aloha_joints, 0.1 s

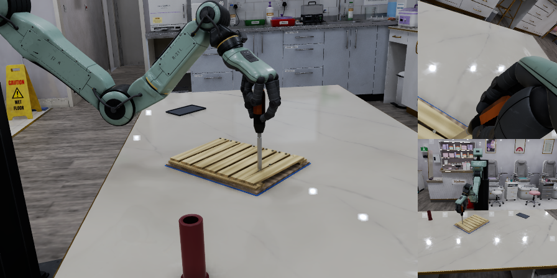R joints -4 42 95 -20 -104 25, 757 -3 175, 0 2 -100, 86 -51 -1, 19, tips 20 37 148, 31 74 150, 8 78 149, -13 51 67. Torso joints 510. Base. Camera 870 -999 445, -23 92 -32, 97 22 -5
[-0.071, 0.725, 1.650, -0.348, -1.808, 0.431, 0.17, 0.020, 0.037, 0.148, 0.031, 0.074, 0.150, 0.008, 0.078, 0.149, -0.013, 0.051, 0.067, 0.510, 0.000, 0.000, 0.000]

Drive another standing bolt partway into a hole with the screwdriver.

[-0.071, 0.724, 1.649, -0.348, -1.805, 0.432, 0.04, 0.024, 0.075, 0.132, 0.028, 0.055, 0.142, 0.007, 0.059, 0.140, -0.013, 0.051, 0.067, 0.510, 0.000, 0.000, 0.000]
